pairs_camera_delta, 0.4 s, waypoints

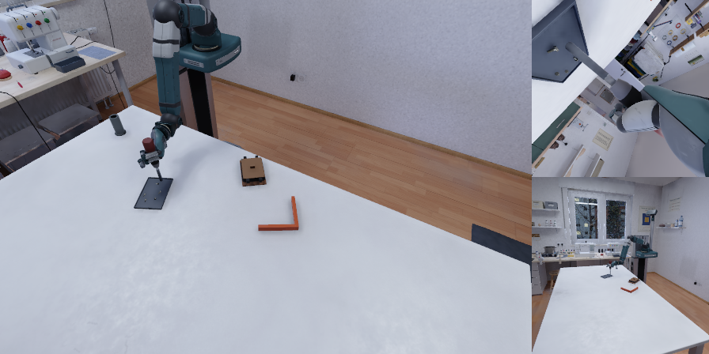R -435 -52 932, -73 49 -48, 68 47 -56, 0, tips 35 64 103, 20 39 66, 6 39 65. Base. Camera 780, 2 -70 -71

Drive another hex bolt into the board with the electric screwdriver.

position x=-9 y=+0 z=+6 rotation rx=-0.2 ry=+1.0 rz=+0.4 thumb thumb_x=-1 thumb_y=+1 thumb_z=-1 index index_x=+2 index_y=+8 index_z=-9 middle middle_x=+0 middle_y=+8 middle_z=-7 | base forward=+0 left=+0 turn_left=+0.0
